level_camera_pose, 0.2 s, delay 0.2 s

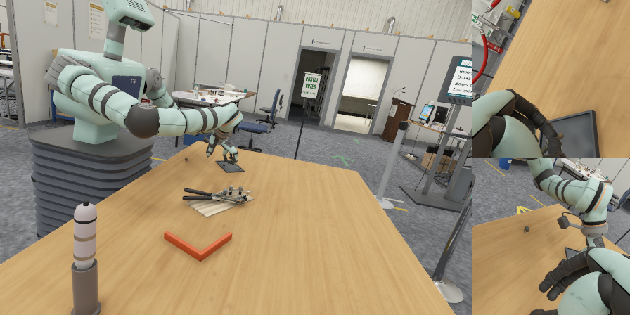R -62 308 986, -29 96 1, 3 0 100, 20, tips 12 23 104, 20 56 106, 5 56 105. L 29 420 1209, 8 98 16, -90 0 43, 0, tips 15 -33 90, 16 -44 91, 5 -38 53. Base. Camera 449, 4 30 95, 99 -14 0
R484577496471596501503500600020t500500500i500500500m500500500 L507605552508598516410500543000t500500500i500500500m500500500 B500500500

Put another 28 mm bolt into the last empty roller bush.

L503604543520594527420500560000t501491495i502510493
